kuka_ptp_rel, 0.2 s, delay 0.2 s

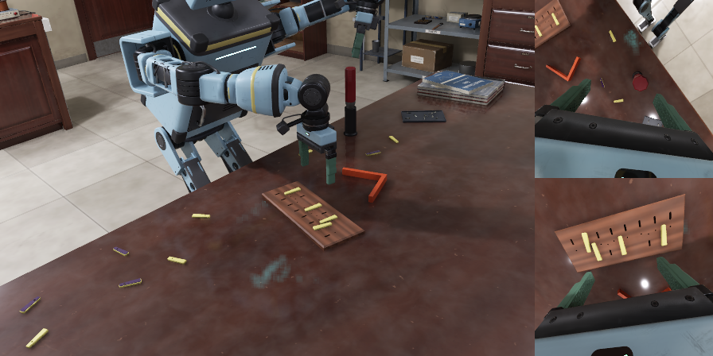R joints 124 17 -97 51 -84 88 -41, 671 -175 123, 0 0 -100, -97 26 0, 110. L joints 145 57 -92 105 -59 95 -91, 459 251 293, -8 -28 -96, -62 77 -18, 110. Torso joints 354. Base. Camera 1442 -1006 731, -67 57 -48, 68 73 -8

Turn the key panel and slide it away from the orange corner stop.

R: PTP_REL {A1 -0.01, A2 -0.02, A3 0.00, A4 -0.05, A5 0.00, A6 0.00, A7 -0.03}
L: PTP_REL {A1 0.64, A2 0.41, A3 -0.31, A4 0.21, A5 -3.75, A6 2.94, A7 -2.88}
